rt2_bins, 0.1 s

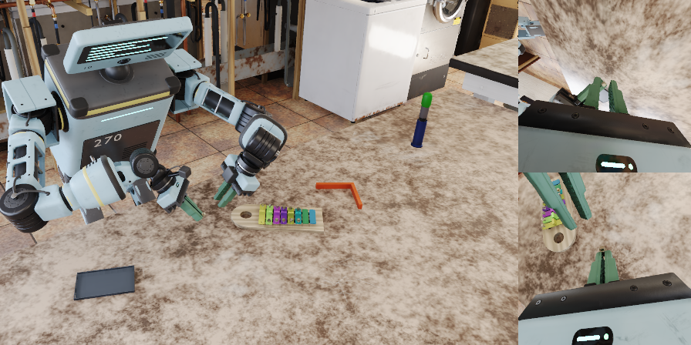R 555 8 116, 41 49 -77, 73 -68 -4, 4. L 581 68 158, -34 -41 -85, 94 -12 -32, 16. Base. Camera 1482 -535 915, -66 54 -53, 62 78 3

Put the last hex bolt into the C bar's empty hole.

0 128 131 129 128 125 131 255 127 124 126 127 130 129 218 128 128 128
